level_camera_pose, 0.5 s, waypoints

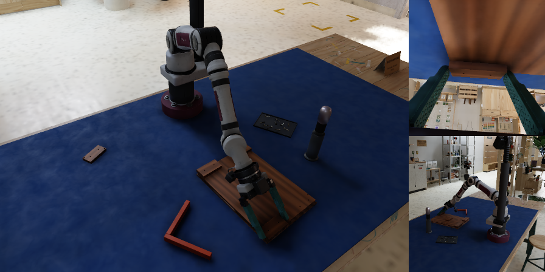R 188 711 468, 44 71 -54, 78 -2 62, 80. Camera 741, 0 65 76, 100 -1 0
R547678367544571446578498562080

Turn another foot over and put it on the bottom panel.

R547677367543571445578500562080
